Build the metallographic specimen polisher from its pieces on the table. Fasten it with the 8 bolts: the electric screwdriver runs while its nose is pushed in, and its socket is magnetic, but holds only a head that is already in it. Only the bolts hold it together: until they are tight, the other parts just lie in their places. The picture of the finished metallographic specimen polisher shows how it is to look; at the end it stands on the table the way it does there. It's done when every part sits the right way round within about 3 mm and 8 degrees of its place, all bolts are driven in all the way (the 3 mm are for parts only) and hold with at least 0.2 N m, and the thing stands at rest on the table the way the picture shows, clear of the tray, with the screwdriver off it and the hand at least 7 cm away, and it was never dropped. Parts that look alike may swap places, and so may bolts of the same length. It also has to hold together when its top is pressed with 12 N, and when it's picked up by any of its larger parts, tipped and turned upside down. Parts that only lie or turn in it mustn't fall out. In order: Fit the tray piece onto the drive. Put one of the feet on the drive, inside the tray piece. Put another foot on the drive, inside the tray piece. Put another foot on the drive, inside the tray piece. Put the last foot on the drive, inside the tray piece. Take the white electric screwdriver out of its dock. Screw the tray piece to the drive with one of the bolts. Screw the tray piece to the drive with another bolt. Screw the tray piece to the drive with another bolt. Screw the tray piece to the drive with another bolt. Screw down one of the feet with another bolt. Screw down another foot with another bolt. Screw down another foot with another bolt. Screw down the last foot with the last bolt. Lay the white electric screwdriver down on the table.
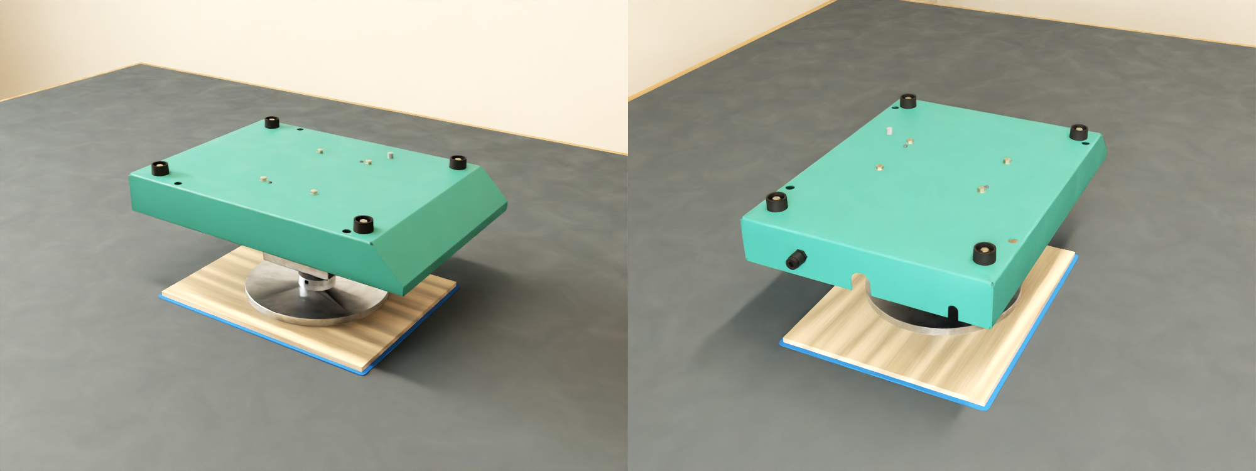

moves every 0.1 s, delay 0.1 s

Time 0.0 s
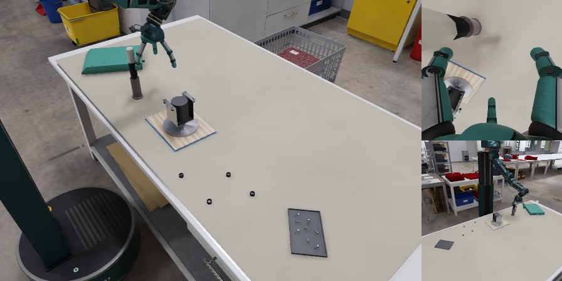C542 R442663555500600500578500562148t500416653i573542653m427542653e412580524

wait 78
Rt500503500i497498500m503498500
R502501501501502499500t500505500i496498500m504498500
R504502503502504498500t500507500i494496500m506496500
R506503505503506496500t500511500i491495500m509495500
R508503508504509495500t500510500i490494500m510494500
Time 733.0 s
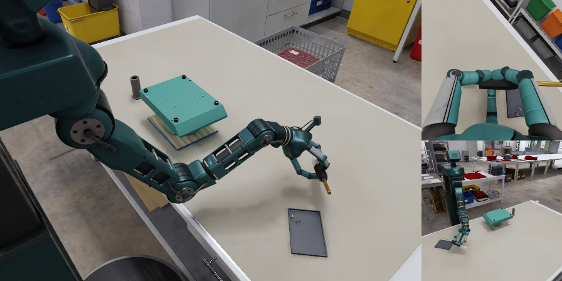C542 R586679420576557469459506409016t500492643i506504644m471517653e478671396

R498498499517508503500
R498498499516508503500
R498498499516508502500
R498499499516507502500
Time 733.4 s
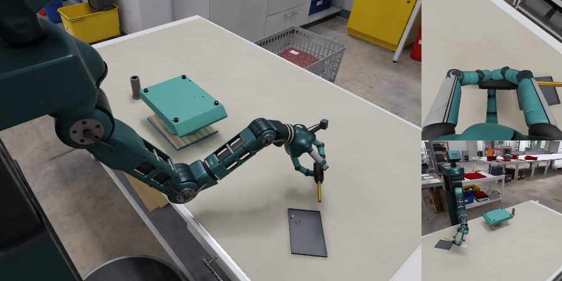C542 R585679420570567476447526419016t500492643i506504644m471517653e479671396

R498500498516507502500
R498499498517508503500
R498499498517508503500
R498499499516507502500
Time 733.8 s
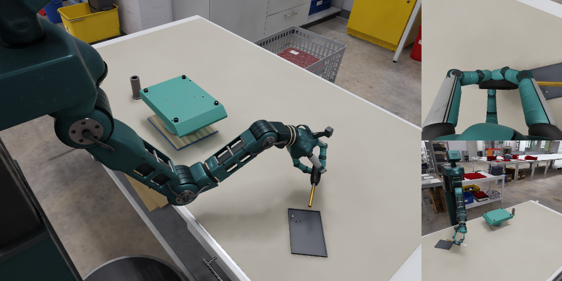C542 R584679420565575486437543435016t500492643i506504644m471517653e479671394

R498501499515507502500
R498503499514506502500
R498505498511505502500
R498506499508503501500
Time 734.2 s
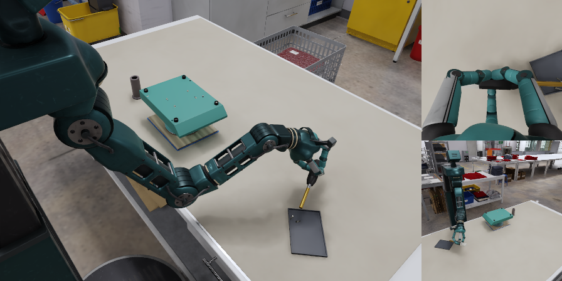C542 R583680420562579498430554453016t500492643i506504644m471517653e479672393

R498506499505502500500
R499506499
R500505499
hold
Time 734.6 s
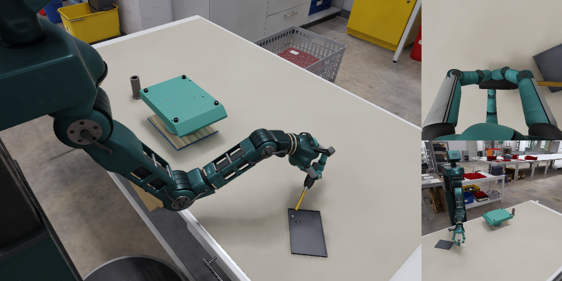C542 R583683419561579502428557460016t500492643i506504644m471517653e477673391

hold
hold
hold
R499499500501500501500
hold
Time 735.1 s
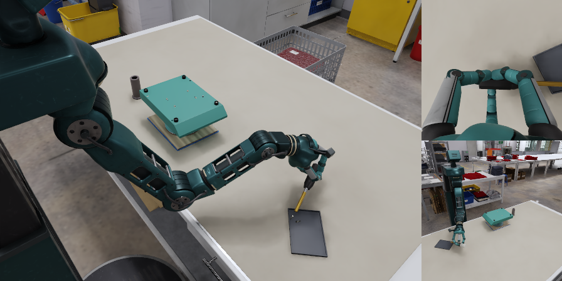C542 R583684419561579502428557460016t500492643i506504644m471517653e477673391

R500499500500500500500
hold
R499498500
hold
hold
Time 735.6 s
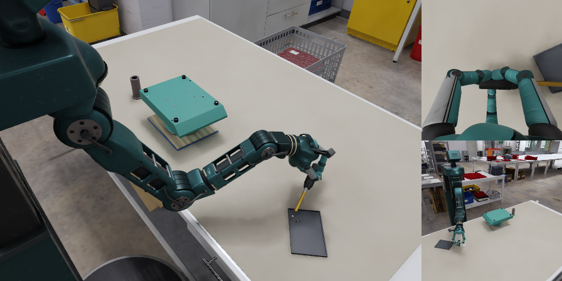C542 R583684419561579503428557460016t500492643i506504644m471517653e477673391

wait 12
R499499499
R498500497
R497501496
R497502496
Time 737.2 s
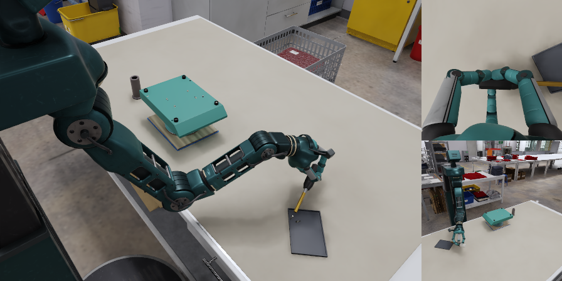C542 R582684418561579503428557460016t500492643i506504644m471517653e477673391

R498502497
R499502499
R499502500
R498501499
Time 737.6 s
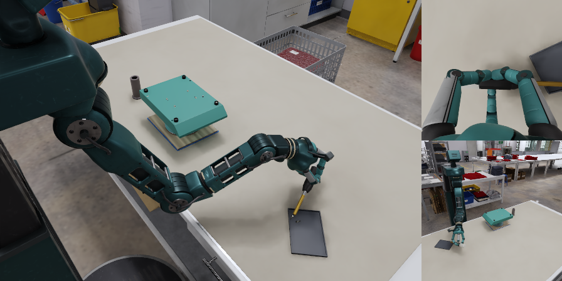C542 R582686417561579503428557460016t500492643i506504644m471517653e476674390

R498500498
R498499498
R497499498
R497499498
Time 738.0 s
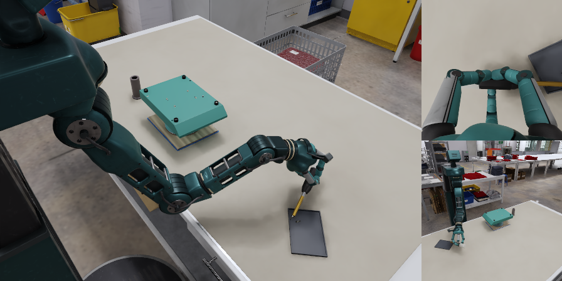C542 R581686417561579503428557460016t500492643i506504644m471517653e475674390

R497499497
R497500496
R497500494
R498499491
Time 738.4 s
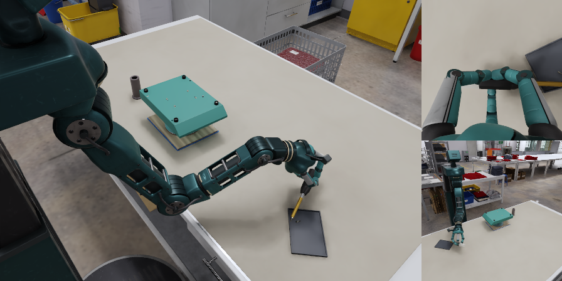C542 R580686415561579503428557460016t500492643i506504644m471517653e474675389

R498498489
R498499488
R499500488
R499500488
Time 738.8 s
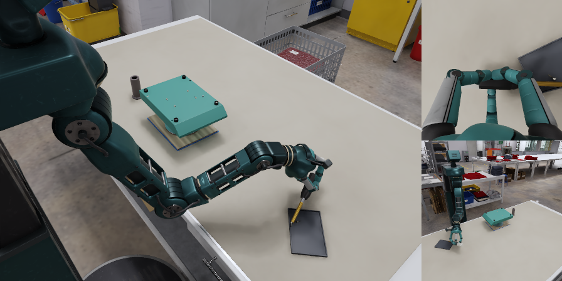C542 R579686410561579503428557460016t500492643i506504644m471517653e473676387

R499499489
R499499488
R499499488
R498498488
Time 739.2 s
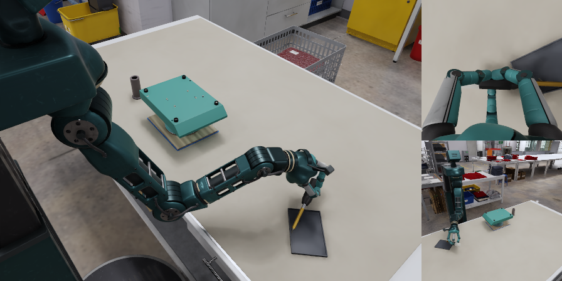C542 R579687405561579503428557460016t500492643i506504644m471517653e472677385

R498498488
R498498489
R498499488
R498499488
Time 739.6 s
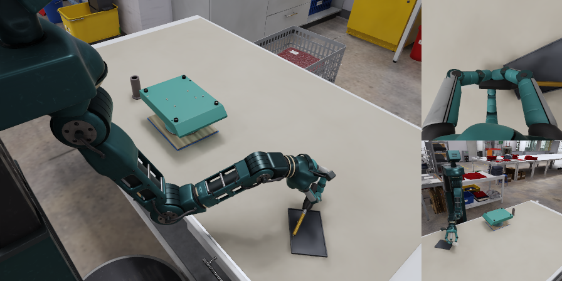C542 R579686400561579503428557460016t500492643i506504644m471517653e471677383

R498499489
R498499489
R498499489
R498498488
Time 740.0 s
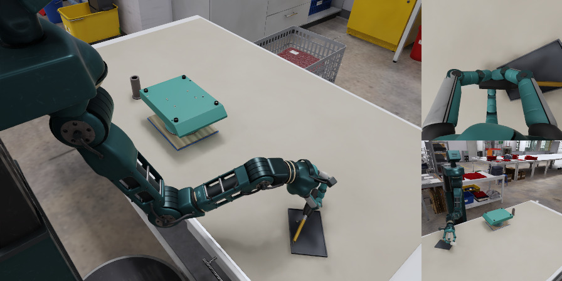C542 R578686395561579503428557460016t500492643i506504644m471517653e470678381

R499498491
R500499494
R500500496
R499500497
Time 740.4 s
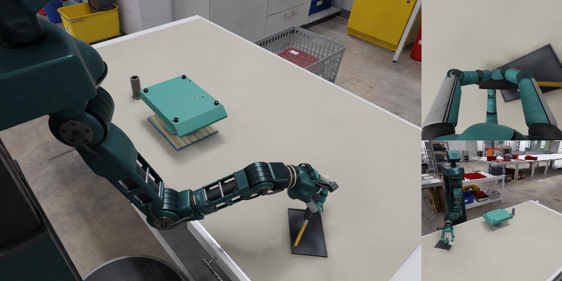C542 R578686392561579503428557460016t500492643i506504644m471517653e470678380

R499499498
R500499498
R500499498
R499499498
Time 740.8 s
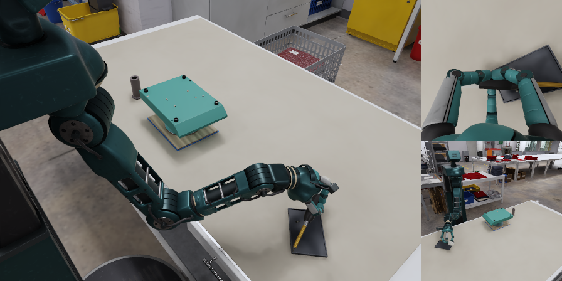C542 R578686391561579503428557461016t500492643i506504644m471516653e470678379

R499498498
hold
hold
hold
R500498499
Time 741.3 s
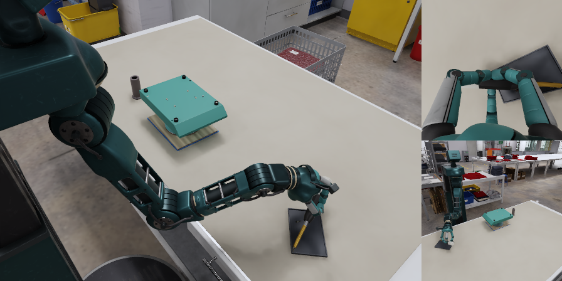C542 R578686391561579503428557461016t500492643i506504644m471516653e470678379

R500497500
R502495504
R505493509
R505493509
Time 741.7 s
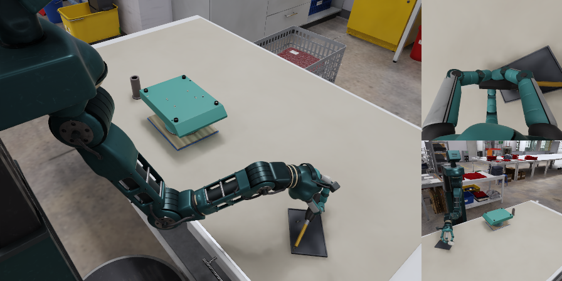C542 R578685392561579503428557461016t500492643i506504644m471517653e471677380

hold
hold
hold
hold
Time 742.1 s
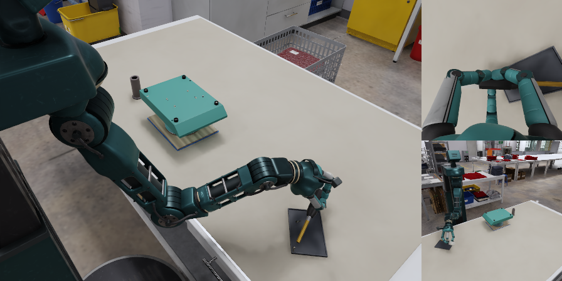C542 R580684393561579503428557460016t500492643i506504644m471517653e472677380

hold
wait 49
R499499500
R497499501499499499500
R494499503498497497500
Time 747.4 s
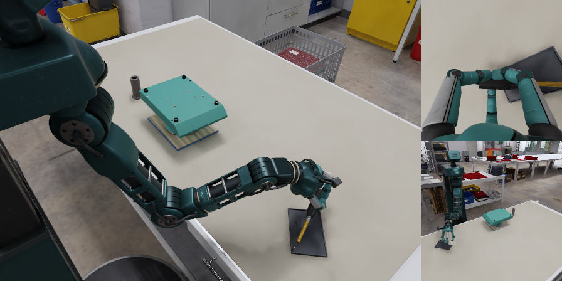C542 R579684393561579503428557460016t500492643i506504644m471517653e472677380

R492499506498496495500
R490499507498495495500
R490498506497495494500
R492499505497496495500
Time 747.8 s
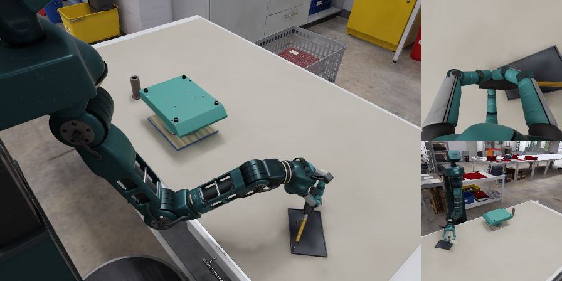C542 R576683396566575504435560454016t500492643i506504644m471517653e468679380

R495499504499498497500
R497498502500499499500
hold
hold
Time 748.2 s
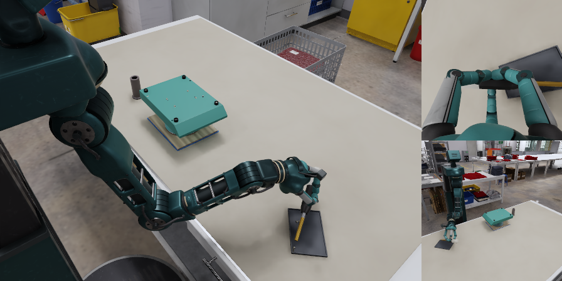C542 R574683397569572505439562451016t500492643i506504644m471517653e464680380

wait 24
R499500498
R498500496
R497502495
R498503496
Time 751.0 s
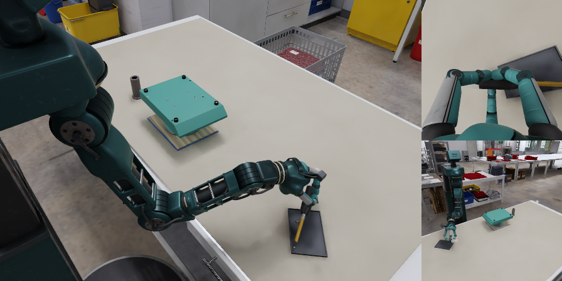C542 R574683396569572504439562451016t500492643i506504644m471517653e463680380

R499504498
R500504499
R499503498
R498501497
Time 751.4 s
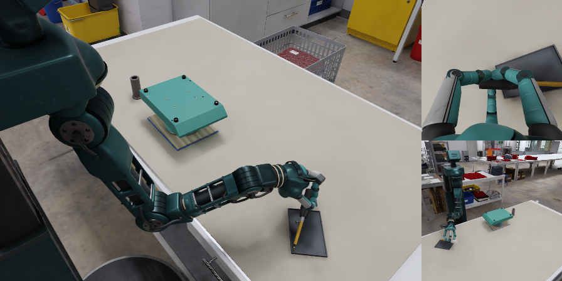C542 R574685395569572505439562451016t500492643i506504644m471517653e462680380

hold
R498499498
hold
R499499498
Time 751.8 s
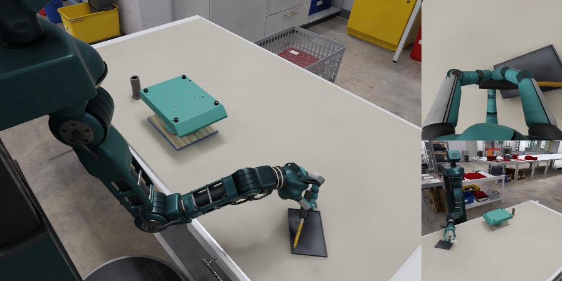C542 R573686394569572504439562451016t500492643i506504644m471517653e462681379

hold
R499498498
hold
hold
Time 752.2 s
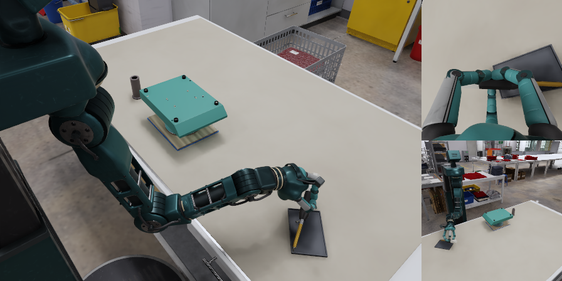C542 R573686394569572505439562451016t500492643i506504644m471517653e462681379

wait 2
R500498500
R501496502499500499500
R501495505496503493500
R500495507494506487500
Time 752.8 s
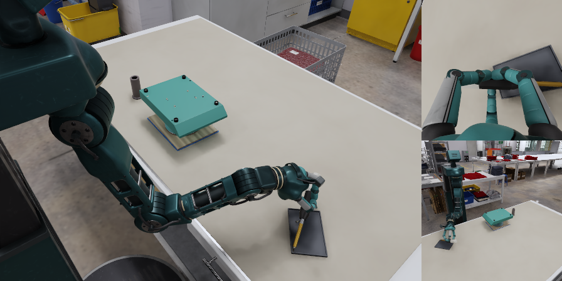C542 R573685394569572504439562451016t500492643i506504644m471517653e462681379

R499496508493507485500
R499495508493507485500
R499496505496504490500
hold
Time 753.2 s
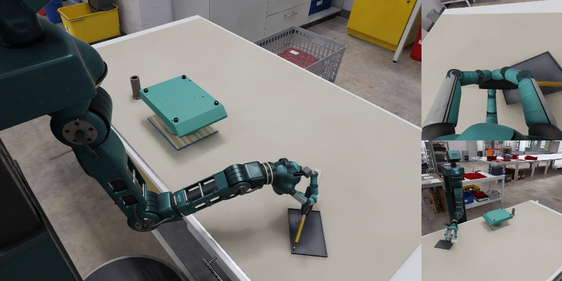C542 R574683397582556490447569450016t500492643i506504644m471516653e455682381

hold
R500500500
hold
hold
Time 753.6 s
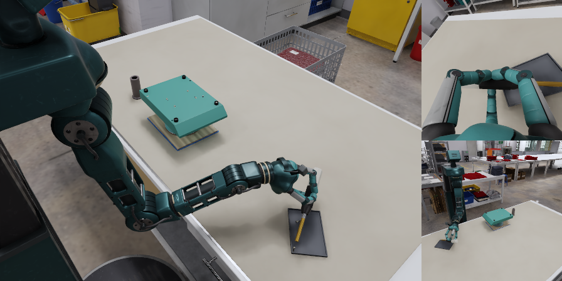C542 R574683397584553489449570450016t500492643i506504644m471516653e454683381

hold
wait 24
R499499499
R498501497
R497503496
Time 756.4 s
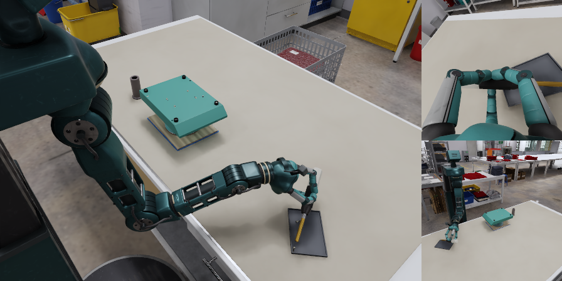C542 R574683397584553489449570450016t500492643i506504644m471516653e454683381

R496504496
R497504497
R499504498
R499502499
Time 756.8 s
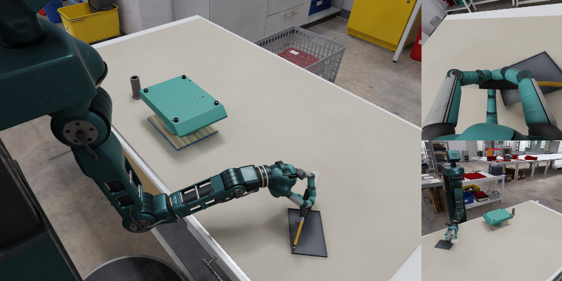C542 R573685395584553489449570450016t500492643i506504644m471516653e452683381

R499501499
R499499498
R498499497
hold
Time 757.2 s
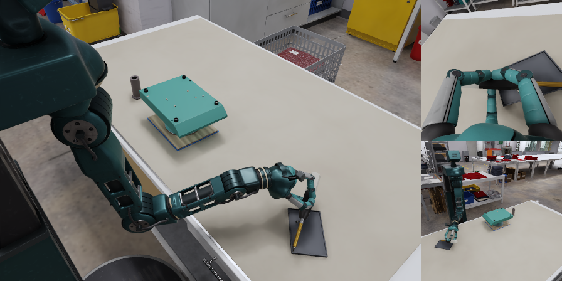C542 R572685395584553489449570450016t500492643i506504644m471516653e452683380

R499499499
R499499499
R499499498
R499499498
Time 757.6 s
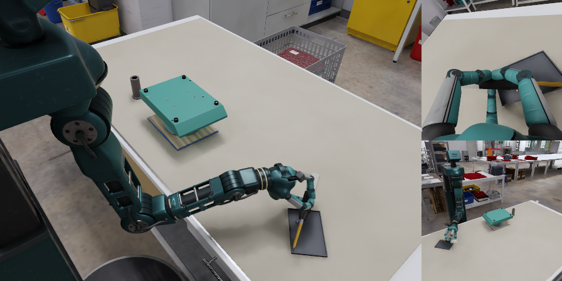C542 R572685394584553489449570450016t500492643i506504644m471516653e451683380

R499499498
hold
hold
hold
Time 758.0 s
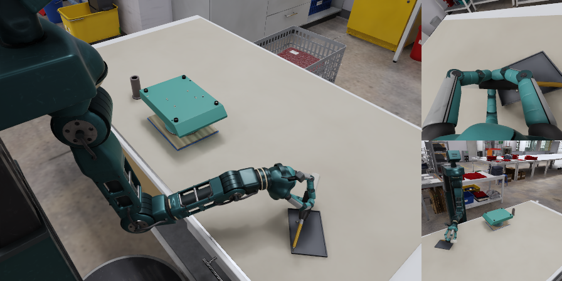C542 R572685394584553489449570450016t500492643i506504644m471517653e451683380

R499499499
R500498500
R501496501
R502494506
R504493510
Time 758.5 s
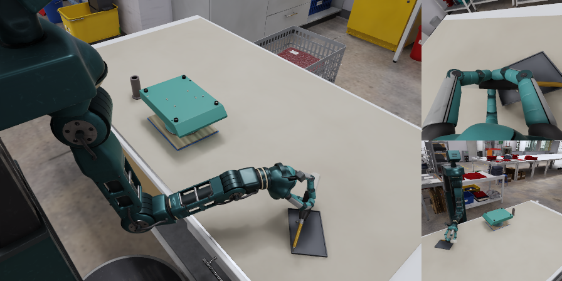C542 R572685394584553489449570450016t500492643i506504644m471516653e452683380

R503495508
hold
hold
R499498500
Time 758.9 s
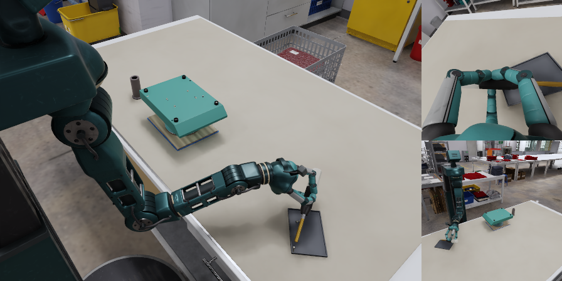C542 R573683397584553489449570450016t500492643i506504644m471516653e454683381

hold
hold
hold
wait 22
R500500500501499502500
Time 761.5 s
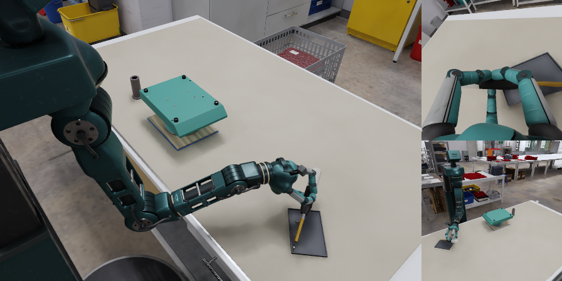C542 R573683397584553489449570450016t500492643i506504644m471516653e454683381

R501500499503498506500
R502499499504496509500
R503499499505495511500
R502500499506494513500
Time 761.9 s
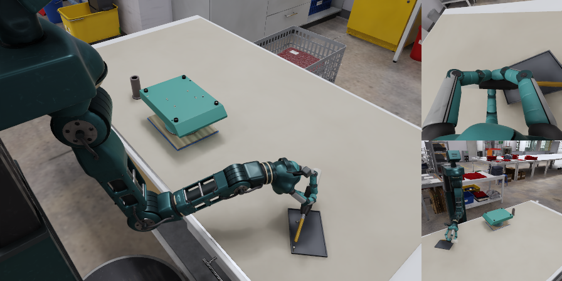C542 R574683397580560494446568450016t500492643i506504644m471516653e456682381

R502499500507493514500
R502499500507493515500
R503500500506493515500
R503500500506493515500
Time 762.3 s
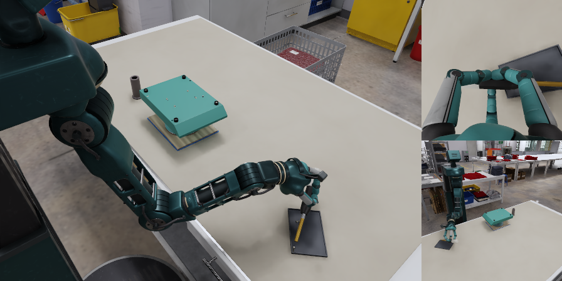C542 R574684397566575508437560451016t500492643i506504644m471516653e466679380

R502499500507494514500
R502498499506494513500
R502499499505494512500
R501499500504496509500
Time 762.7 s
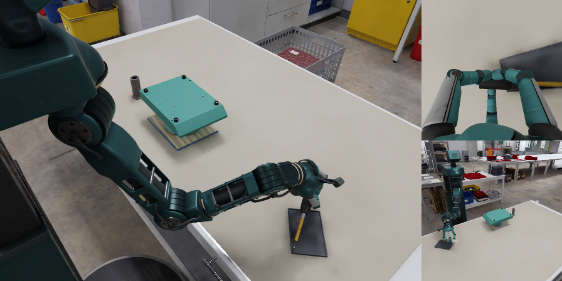C542 R575685397547586521430551449016t500492643i506504644m471516653e477674377

R500499499503498505500
R499498500501499502500
R499498500
hold
